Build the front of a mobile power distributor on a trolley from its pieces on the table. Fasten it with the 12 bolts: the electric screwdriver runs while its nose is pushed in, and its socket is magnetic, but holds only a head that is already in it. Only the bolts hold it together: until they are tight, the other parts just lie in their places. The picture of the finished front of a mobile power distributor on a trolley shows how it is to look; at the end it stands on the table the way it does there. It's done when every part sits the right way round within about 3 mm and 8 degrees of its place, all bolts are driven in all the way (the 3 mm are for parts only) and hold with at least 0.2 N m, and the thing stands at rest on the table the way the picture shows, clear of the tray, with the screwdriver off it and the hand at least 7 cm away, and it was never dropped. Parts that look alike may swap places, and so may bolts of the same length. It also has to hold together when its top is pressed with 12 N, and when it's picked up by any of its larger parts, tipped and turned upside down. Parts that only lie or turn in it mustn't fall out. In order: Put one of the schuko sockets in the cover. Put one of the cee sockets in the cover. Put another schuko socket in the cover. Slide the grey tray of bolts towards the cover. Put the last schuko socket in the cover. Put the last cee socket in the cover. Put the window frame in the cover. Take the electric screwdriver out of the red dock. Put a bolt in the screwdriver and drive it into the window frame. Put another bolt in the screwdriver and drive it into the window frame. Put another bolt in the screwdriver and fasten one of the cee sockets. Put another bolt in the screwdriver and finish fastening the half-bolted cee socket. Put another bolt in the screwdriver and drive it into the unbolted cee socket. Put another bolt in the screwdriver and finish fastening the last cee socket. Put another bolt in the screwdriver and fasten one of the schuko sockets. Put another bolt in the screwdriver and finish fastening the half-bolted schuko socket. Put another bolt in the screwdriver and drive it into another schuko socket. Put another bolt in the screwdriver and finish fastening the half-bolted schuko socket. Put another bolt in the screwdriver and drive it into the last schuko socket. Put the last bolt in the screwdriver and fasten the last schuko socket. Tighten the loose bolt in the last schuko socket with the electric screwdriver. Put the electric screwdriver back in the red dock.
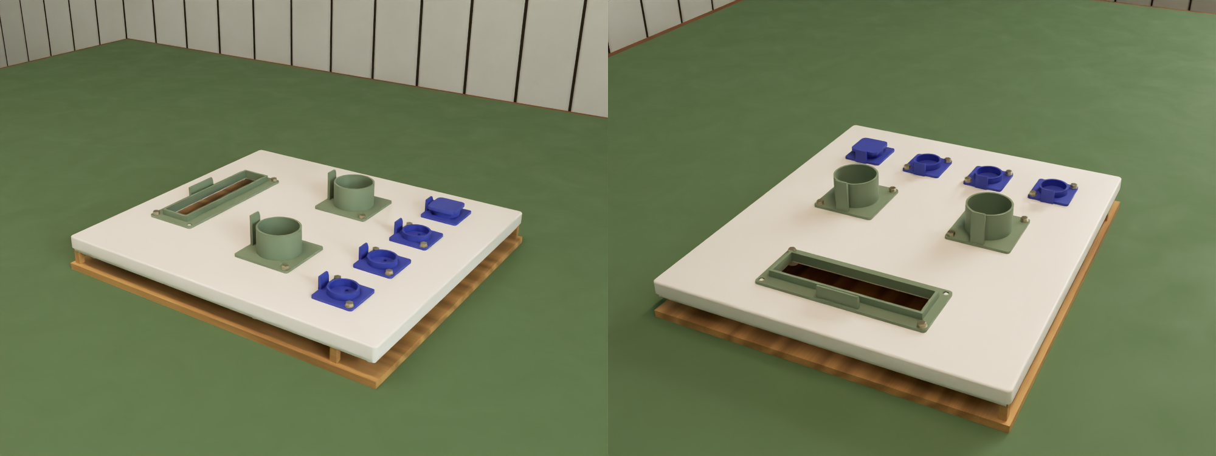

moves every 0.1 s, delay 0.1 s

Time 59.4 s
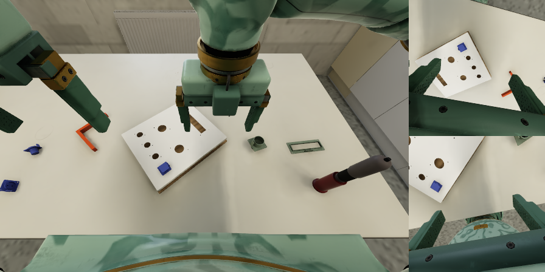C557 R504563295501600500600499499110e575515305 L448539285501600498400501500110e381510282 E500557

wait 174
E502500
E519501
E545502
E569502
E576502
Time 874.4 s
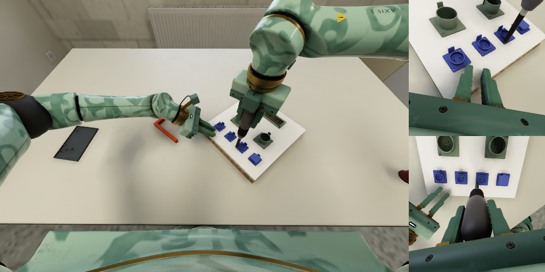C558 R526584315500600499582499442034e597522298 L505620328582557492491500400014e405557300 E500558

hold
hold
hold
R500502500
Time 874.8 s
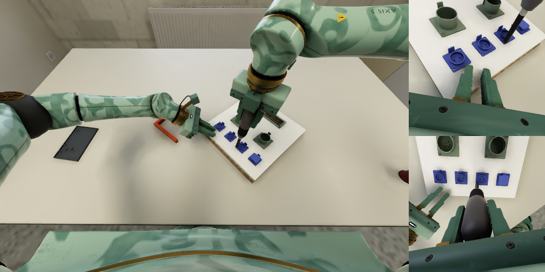C558 R526584315500600499582499442034e597522298 L505620328582557492491500400014e405556300 E500558

R500501500
R500499500
hold
hold
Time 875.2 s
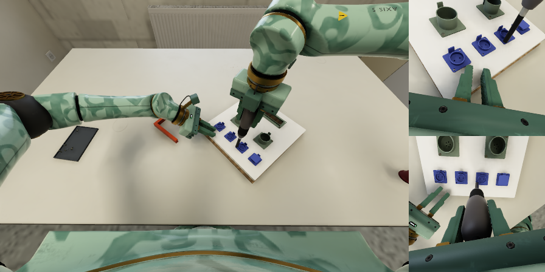C558 R526584315500600499582499442034e597522298 L505620328582557492491500400014e405556300 E500558

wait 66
R500502500 L499504499
R500503500 L499505499
R500504500
hold
R500503500
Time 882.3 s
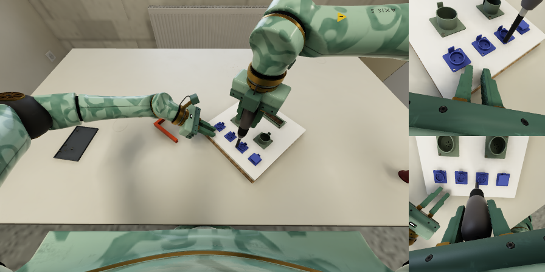C558 R526585315500600499582499442034e597522298 L505620328582556492491500400014e405557300 E500558

R500503500 L500506499
R500504500
hold
R500504500
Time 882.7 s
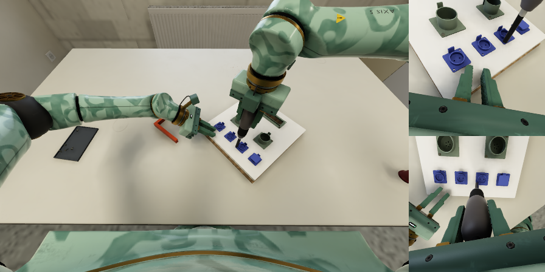C558 R526585315500600499582499442034e597522298 L505620328582556492491500400014e405557300 E500558

hold
R500504500
hold
R500504500
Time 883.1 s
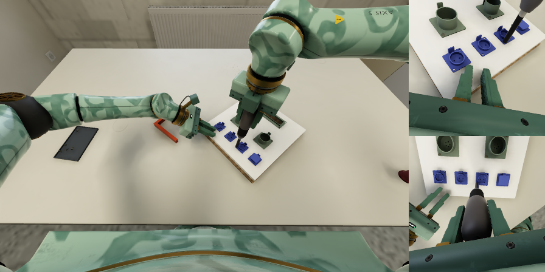C558 R526585315500600499582499442034e597522299 L505620328582556492491500400014e405557300 E500558

hold
R500504500
hold
R500504500
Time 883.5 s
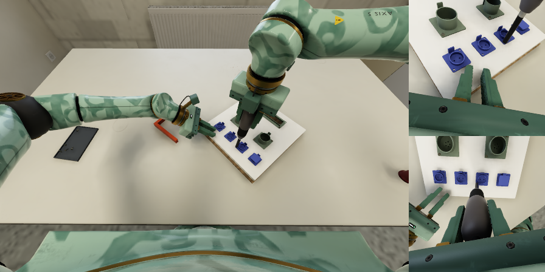C558 R526585315500600500582499442034e597522299 L505620328582556492491500400014e405557300 E500558

R500505500
hold
hold
hold
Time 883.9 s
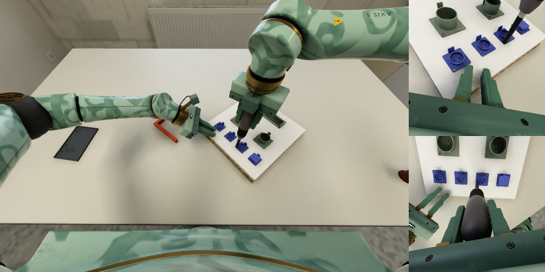C558 R526586315501600500582499443034e597522299 L505620328582556492491500400014e405557300 E500558

hold
Re500495499 Le497521492
hold
R500504500 L498506500
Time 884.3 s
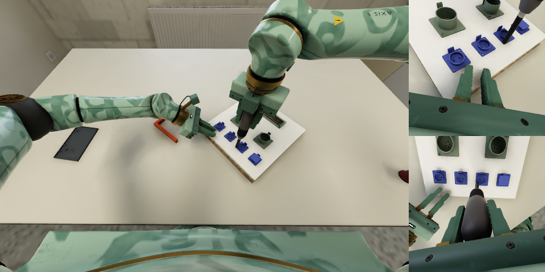C558 R526585315500600499582499442034e597520298 L505620328582556492490500400014e404562298 E500558

hold
hold
hold
hold
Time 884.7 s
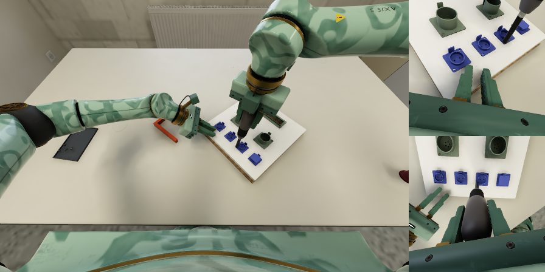C558 R526585314500600500582499442034e597520298 L505620328582556492491500400014e404562298 E500558

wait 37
R500503500
R500501500
R500498501
R500495501
R500493500 L499505499
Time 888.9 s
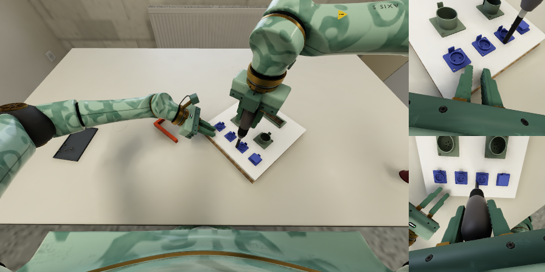C558 R526584314500600499582499442034e597519298 L505620328582556492490500400014e404561298 E500558

R500489500 L498503499
R500489500 L495500499
R500492500 L491494500
R500494500 L486487500500500502496
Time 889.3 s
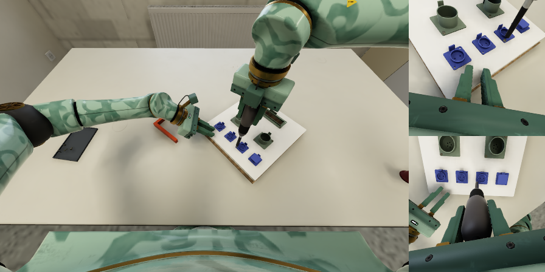C558 R526580314500600499582499442034e597517297 L503619327582557492490500400014e402560297 E500558

L479480499500500503500
L472477498501500504500
L464475498501500505500
L458477497500501507500
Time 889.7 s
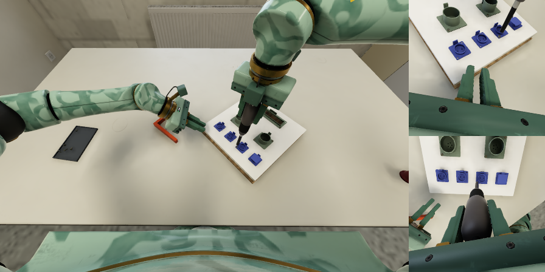C558 R526580314500600499582499442034e597517297 L491609327578562493491501400010e392551294 E500558

L453481496500501509500
L450486496501501510500
L448491496501501510500
L447496496500500510500e477481478
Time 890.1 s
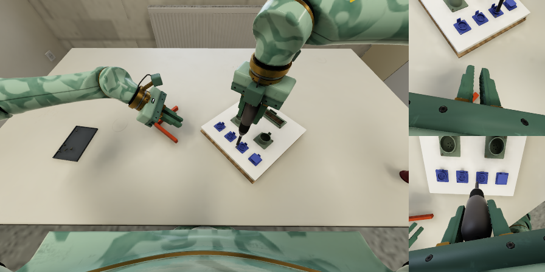C558 R526580314500600499582499442034e597517297 L469602326569572494490501400010e381541286 E500558

L446500496500500511500
L445502495501501511500
L444502495501501511500
L444502496500501511500
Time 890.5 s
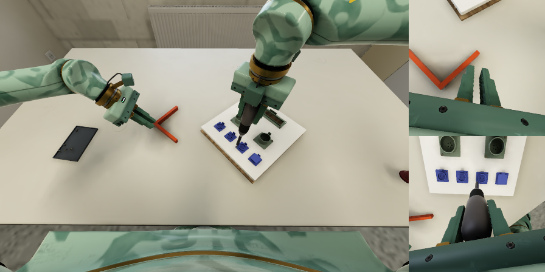C558 R526580314500600499582499442034e597517297 L445602325558582495490501400010e372536275 E500558

L444502496500500511500
L445501497501500511500
L444502496501501511500
L444502496501501512500e491493481
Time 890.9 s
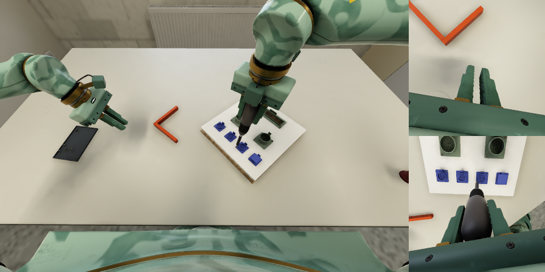C558 R526580314500600499582499442034e597517297 L421602323544589496490501400010e366534265 E500558

L444501496501500512500
L445500496500500511500
L444500496500500511500
L444501497501501511500
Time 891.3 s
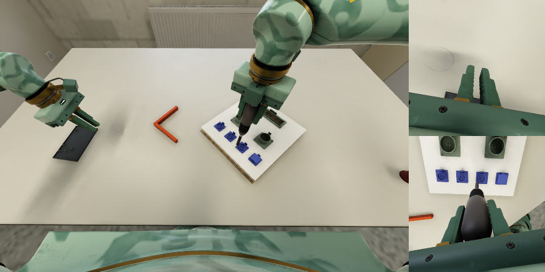C558 R526580314500600499582499442034e597517297 L397602322530595498490501400010e363532257 E500558

L445503497501501511500
L446507497500500511500
L447512497500500511500
L450518497501500510500
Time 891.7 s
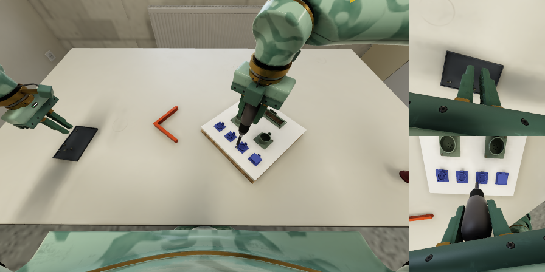C558 R526580314500600499582499442034e597517297 L374604321515599499490500401010e361533253 E500558

L454524496501500510500
L460528496501500509500e501502503
L469528497500500507500
L479525498
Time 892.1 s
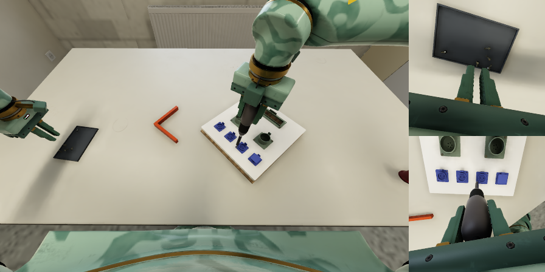C558 R526581315500600499582499442034e597518297 L357616321504600500490500401010e362535254 E500558

L489522499500501503500
L495514500
L498506499501500501500
hold
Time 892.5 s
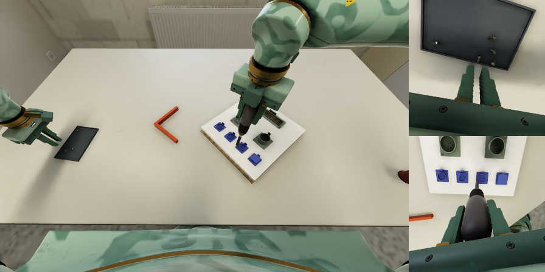C558 R526581315500600499582499442034e597518297 L354622320501600500489500401010e362537256 E500558

hold
hold
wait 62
L503500500500499500500
L506501499500498500500
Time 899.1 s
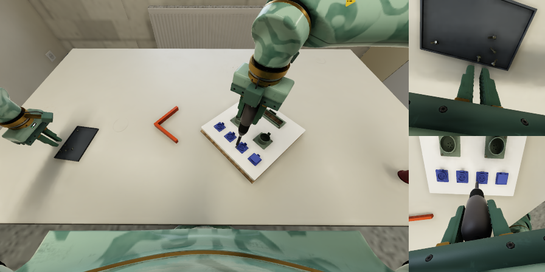C558 R526581315500600499582499442034e597518297 L354623320501600500490500401010e362537256 E500558

L507503499500497500500
L507505499500497499500
L507505499500498499500
L505505499500498500500
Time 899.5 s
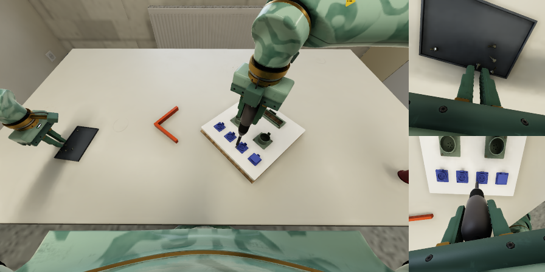C558 R526581315500600499582499442034e597518297 L357625320502600500494500400010e363537256 E500558

L502504499
L501503499
L500502499
hold
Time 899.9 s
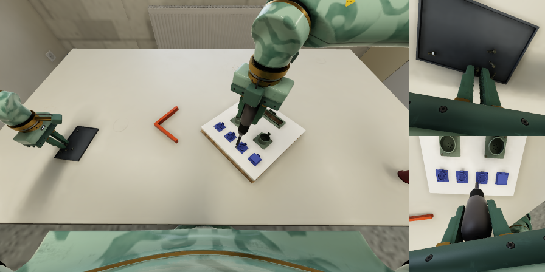C558 R526581315500600499582499442034e597518297 L358626320501600500495500400010e363538257 E500558

L500501499500500500496
hold
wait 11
L502501500
L504501501
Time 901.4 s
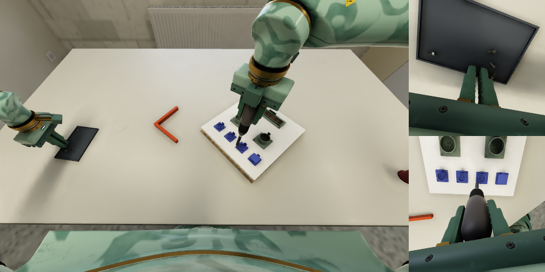C558 R526581315500600499582499442034e597518297 L358626320501600500495500400006e363538257 E500558

L506501501
L508501501
L509501502
L508501502
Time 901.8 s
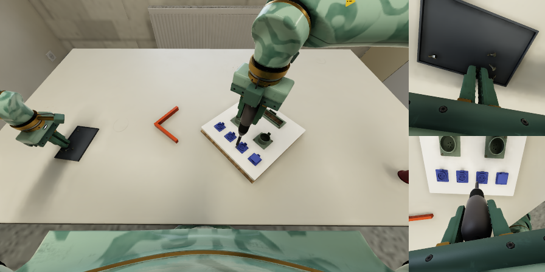C558 R526581315500600499582499442034e597518297 L360626321501600500495500400006e363538258 E500558

L506501501
L505501500
L503501500
L501501500500501500504
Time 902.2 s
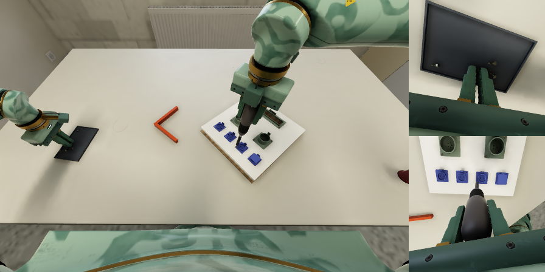C558 R526581315500600499582499442034e597518297 L363626321501600500495500400006e363538258 E500558

hold
hold
hold
hold
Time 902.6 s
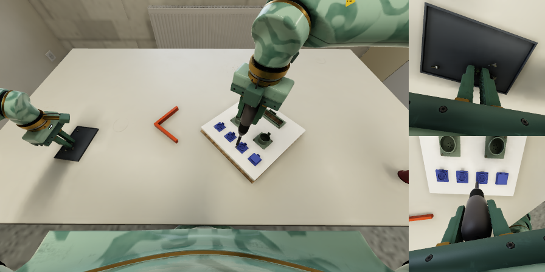C558 R526581315500600499582499442034e597518297 L363627321501600500494500400010e363538258 E500558

L499499500
L497500500
L496501500
L496501500
L496500500
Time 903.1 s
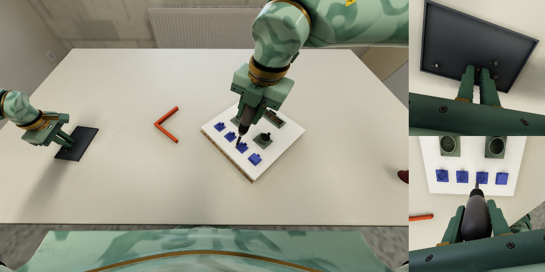C558 R526581315500600499582499442034e597518297 L361627321502600500494500400010e363538258 E500558

L496500499
hold
hold
hold
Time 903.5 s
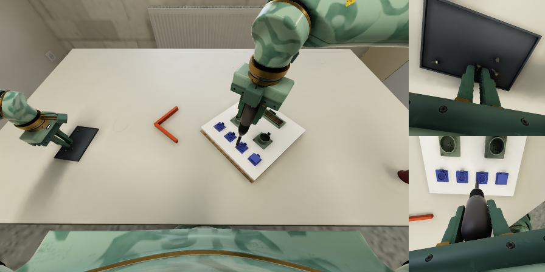C558 R526581315500600499582499442034e597518297 L360627321501600500494500400010e363538258 E500558

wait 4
L500500500500500500496
hold
hold
hold
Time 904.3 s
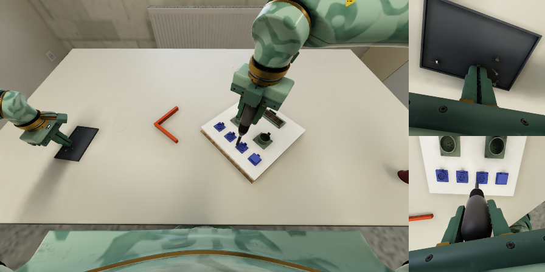C558 R526581315500600499582499442034e597518297 L360627321501600500494500400003e363538258 E500558

hold
L501500499
hold
L502501499
L503501499
L503501499
L503501499500500500495
